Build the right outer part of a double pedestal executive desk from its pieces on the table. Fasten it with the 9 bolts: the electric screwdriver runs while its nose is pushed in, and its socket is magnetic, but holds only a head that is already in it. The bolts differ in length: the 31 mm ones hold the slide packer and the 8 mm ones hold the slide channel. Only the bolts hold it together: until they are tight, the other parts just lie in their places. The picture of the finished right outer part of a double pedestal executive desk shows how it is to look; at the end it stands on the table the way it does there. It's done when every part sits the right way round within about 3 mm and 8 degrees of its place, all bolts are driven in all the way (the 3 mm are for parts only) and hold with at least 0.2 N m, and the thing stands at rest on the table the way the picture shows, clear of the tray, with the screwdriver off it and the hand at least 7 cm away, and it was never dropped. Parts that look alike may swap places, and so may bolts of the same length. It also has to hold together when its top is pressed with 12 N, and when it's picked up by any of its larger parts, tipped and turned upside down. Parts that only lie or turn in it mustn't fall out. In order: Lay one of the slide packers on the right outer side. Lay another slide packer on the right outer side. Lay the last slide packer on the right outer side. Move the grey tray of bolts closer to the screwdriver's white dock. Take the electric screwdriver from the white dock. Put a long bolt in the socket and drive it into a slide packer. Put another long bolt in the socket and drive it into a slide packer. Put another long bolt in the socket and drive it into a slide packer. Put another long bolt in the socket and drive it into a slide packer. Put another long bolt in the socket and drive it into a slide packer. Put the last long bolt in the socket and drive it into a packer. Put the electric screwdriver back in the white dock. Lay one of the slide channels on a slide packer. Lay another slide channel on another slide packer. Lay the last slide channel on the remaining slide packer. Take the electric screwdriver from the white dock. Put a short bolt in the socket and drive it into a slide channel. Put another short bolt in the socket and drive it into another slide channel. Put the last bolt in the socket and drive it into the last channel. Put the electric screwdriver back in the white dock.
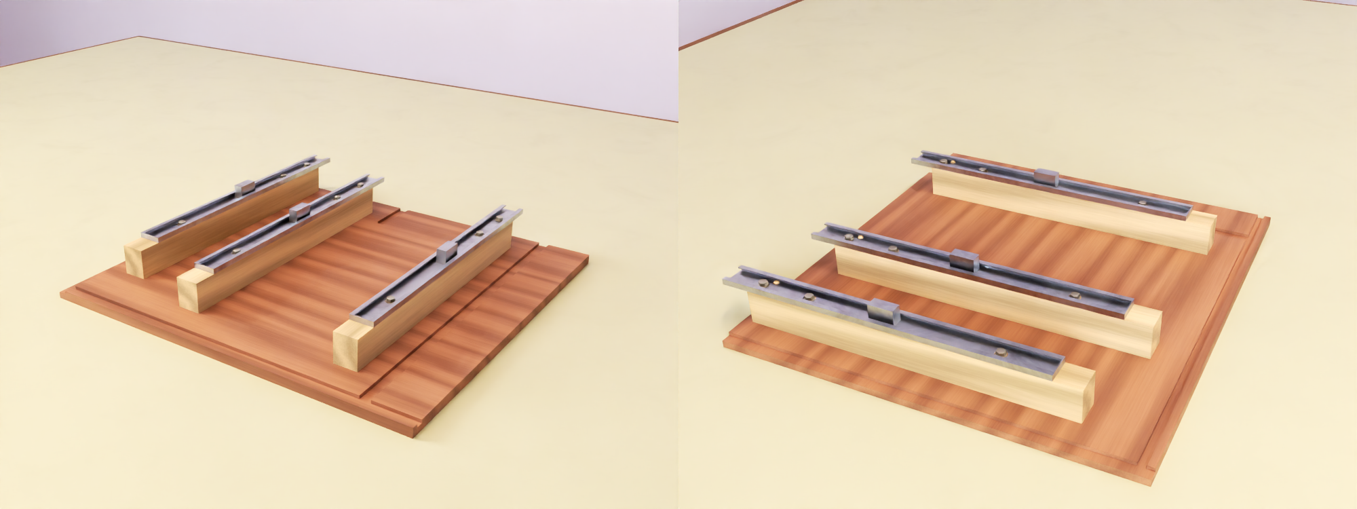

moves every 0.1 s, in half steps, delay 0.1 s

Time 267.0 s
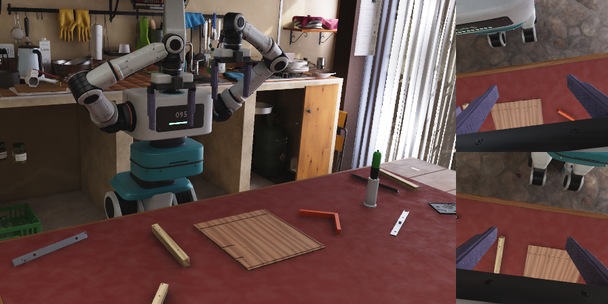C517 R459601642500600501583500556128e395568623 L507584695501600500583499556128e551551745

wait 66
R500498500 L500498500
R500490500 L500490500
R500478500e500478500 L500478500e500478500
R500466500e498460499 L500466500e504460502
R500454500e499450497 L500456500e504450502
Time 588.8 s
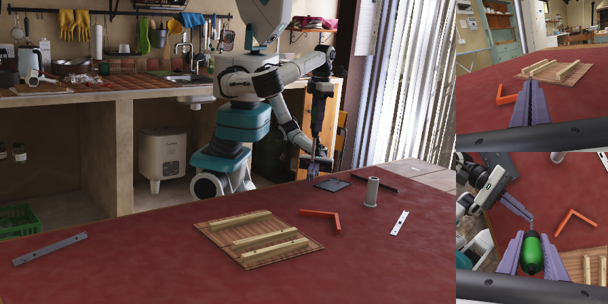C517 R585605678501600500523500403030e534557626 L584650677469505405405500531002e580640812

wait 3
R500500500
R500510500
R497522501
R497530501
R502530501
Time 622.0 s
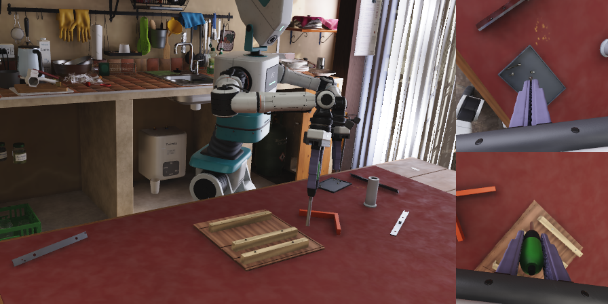C517 R577632604495597476462475411030e508573620 L621659729503596471520471406002e619590825

R580486552508486497500e566492504 L513496499480526486500
R579486553508486497500 L511496500480526486500
R578484555506486496500 L511496500480526486500
R574482560506484496500 L511496500479526484500
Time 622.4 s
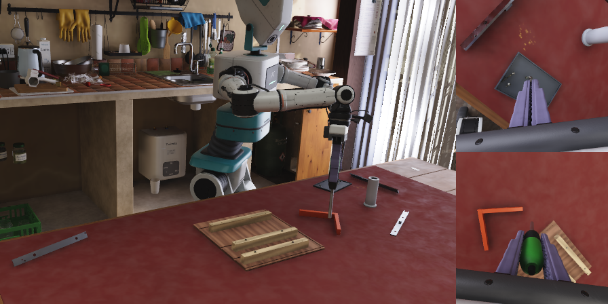C517 R595629616499598481471481406030e524572622 L623659729505590456498456410002e616591835

R568480564505484498500 L511496500480524482500
R563478568505486498500 L511496500480522482500
R562476572505486498500e562486524 L512496499480522482500
R559476573507486499500 L513494499480524480500
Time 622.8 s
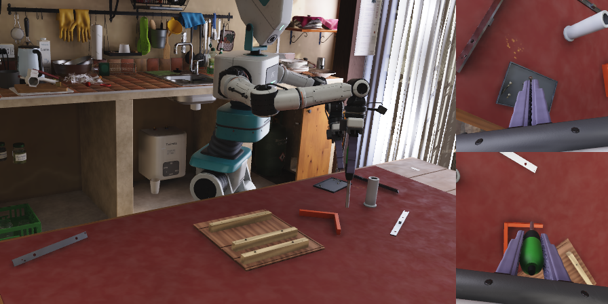C517 R610625630502599485482486403030e538571626 L626658729507581442475445420002e612592843

R556478576505486498500 L513496501481522478500
R553478577505486498500 L510496502481520478500
R550474578504486500500 L510494502481520478500
R548476579504486500500 L513494501479520478500
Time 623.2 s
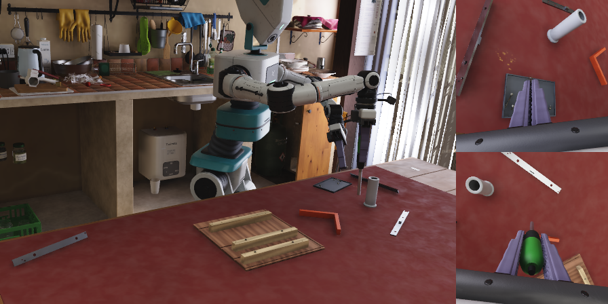C517 R622620647504599490493490401030e551568634 L628656729509571430453441435002e609593850

R544478582504486500500 L513496501480518476500
R539478584504486500500 L510494502480518476500
R534478586504486500500 L508494501483518475500
R528478588503486499500 L508494501481516474500
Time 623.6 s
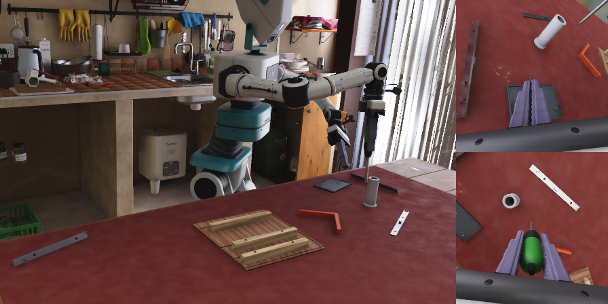C517 R632615666504600494504494400030e563566644 L630655729509558419434442452002e606593854

R527478587503486499500 L509494504481514474500
R526480589504486502500 L511492505482512472500
R522482591504486502500 L510492502483512470500e465564519
R518482592502486501500e531480558 L510492502483512470500
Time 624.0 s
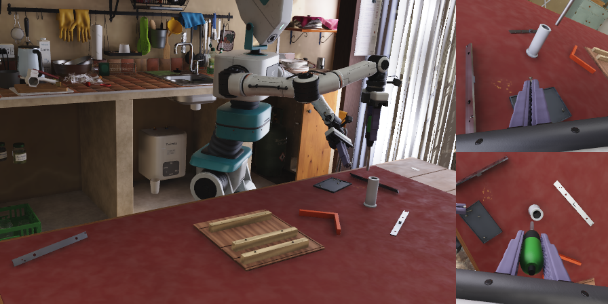C517 R638611685503600497514496401030e572564656 L632654730510544411419452467002e600602858

R512480589502486501500e524462555 L507490503481512469500
R508480589502486501500 L507488503481510469500
R502486593502486501500 L508492506481508469500
R501488595502486501500 L511492505482508468500
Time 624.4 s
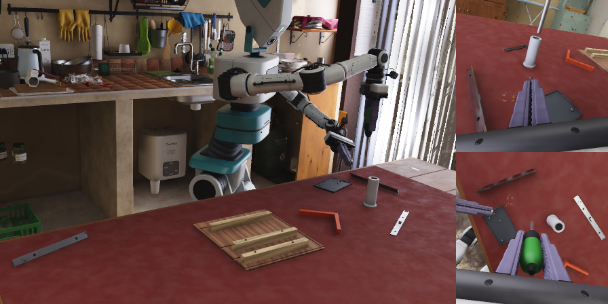C517 R640607706503600498525497403030e578558669 L634652731511529405408467479002e589617858

R496488595502486501500 L508492506482506468500
R494490590501486503500 L508492506481504469500
R493490578501488503500 L508492506483504470500
R492492562502492501500 L506494505486502474500
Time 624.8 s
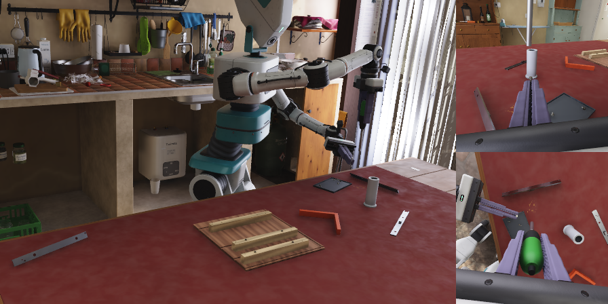C517 R639605726501600499535499406030e581556683 L636651732511513401402487487002e579629854

R493496545502494501500 L504494502489500482500
R494502528 L502496501492500488500
R496504514500498500500
R499504502 L502500501499500497500
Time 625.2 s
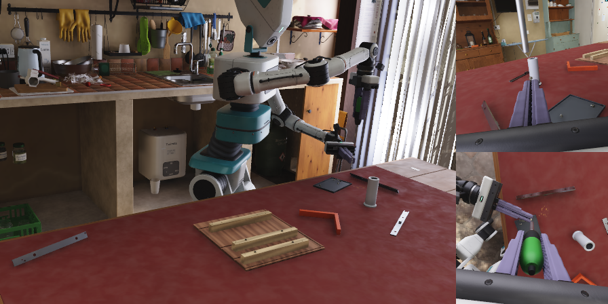C517 R638605735500600500539499408030e582556687 L637650733512504401401499488002e575633851

hold
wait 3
R500498500
hold
hold
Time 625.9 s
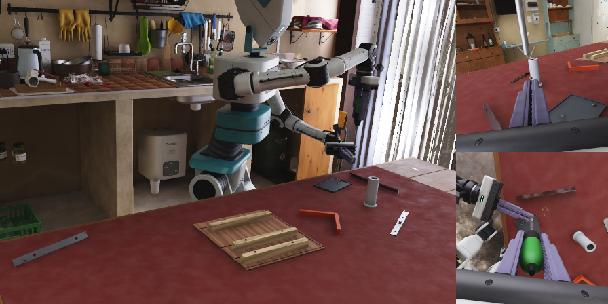C517 R638606735500600499539499408030e582556687 L637650733512504401401500488002e575633850

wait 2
R499506502
R501518503
R500526500
R501530498
R501528498
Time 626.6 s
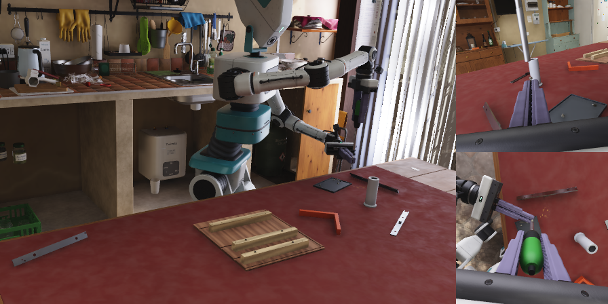C517 R638610735500600499539499408030e583559686 L637650733512504401401500488002e575633850

R500522500
R499516502
R499512502
R500508500
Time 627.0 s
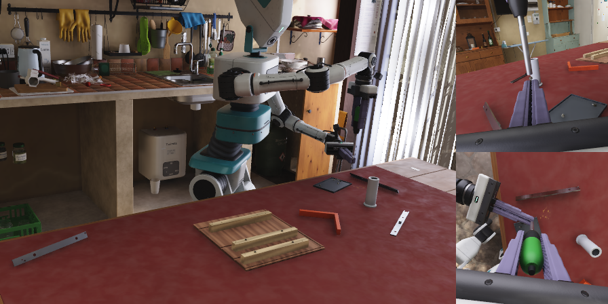C517 R638615735500600499539499408030e583561686 L637650733512504401401500488002e575633850

R500508500
R500508500
R498510499
R498510499
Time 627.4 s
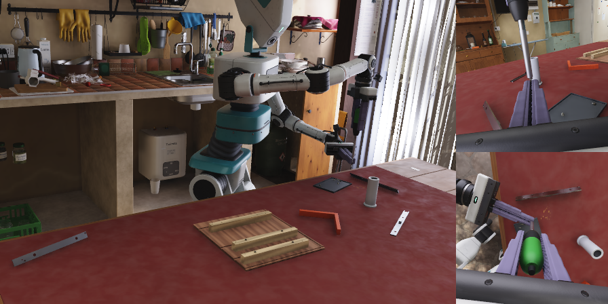C517 R638616735500600500539499408030e583562685 L637651733512505401401500488002e575633851

R500512500
R501516498
R501516498
R501512498 L500492500496502498490
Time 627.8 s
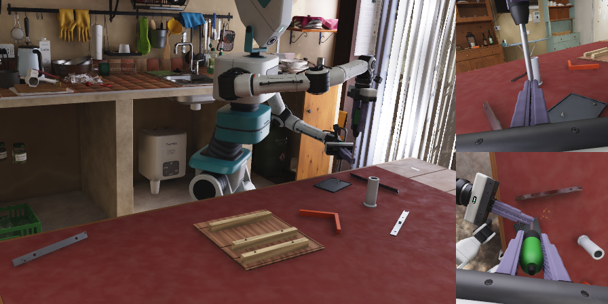C517 R638618735500600500539499408030e583563685 L637651733512505401401500488000e575633851

hold
hold
R500508500 L500494500498500499507
R498504499 L500494500498500499490
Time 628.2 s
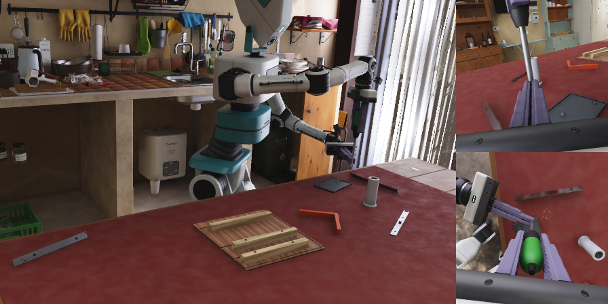C517 R638618735500600500539500408030e583563685 L637650733512505401401500488000e575633851

R498498499
R499494497
R500498500
hold
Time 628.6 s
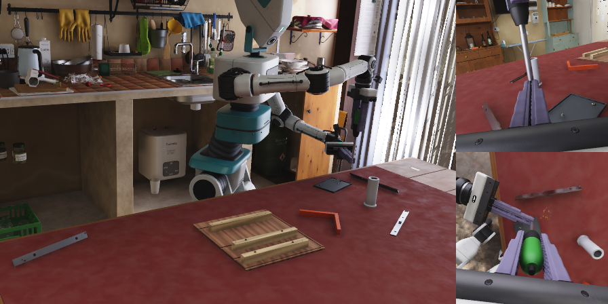C517 R638617734500600499539500408030e583562685 L637650733512504401401500488000e575633851

R500502500 L498500499
R500502500
hold
hold
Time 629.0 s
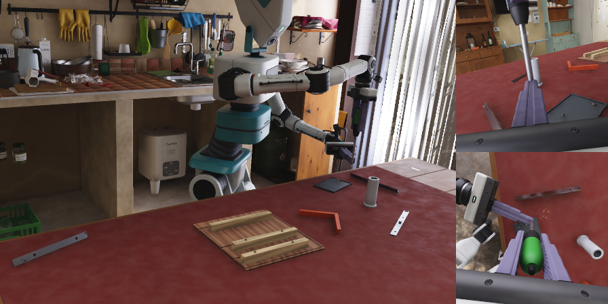C517 R638617735500600499539499408030e583562685 L637650733512504401401500488000e575633850

hold
hold
hold
hold
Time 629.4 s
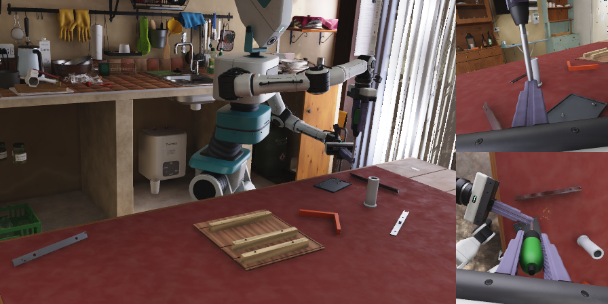C517 R638617735500600499539499408030e583562685 L637650733512504401401500488000e575633850

L500498500
hold
hold
hold
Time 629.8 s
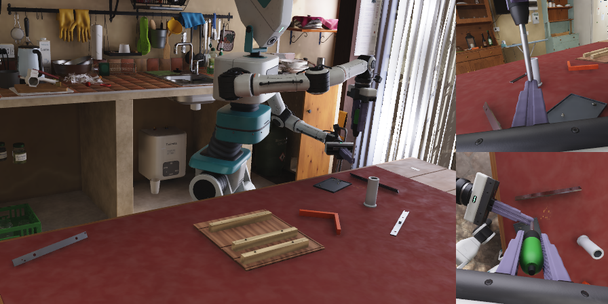C517 R638617735500600499539499408030e583562685 L637650733512504401401500488000e575633850

hold
hold
hold
hold
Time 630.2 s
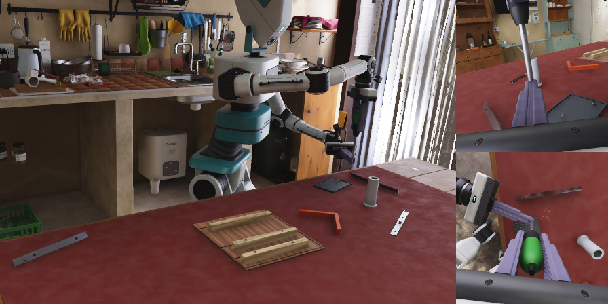C517 R638617735500600499539499408030e583562685 L637650733512504401401500488000e575633850

hold
hold
hold
hold
hold
